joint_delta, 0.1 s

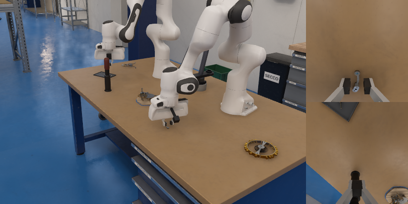R joints 32 -2 -36 153 -2 29 -61, 479 -390 150, 0 0 -100, -85 52 0, 0. L joints -23 25 20 142 -31 17 -79, 517 337 31, -1 0 -100, 97 -25 -1, 24. Camera 1313 1358 713, -52 -76 -40, -83 56 2

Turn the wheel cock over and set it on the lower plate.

R500500500500501500499503 L517518479493483486518500
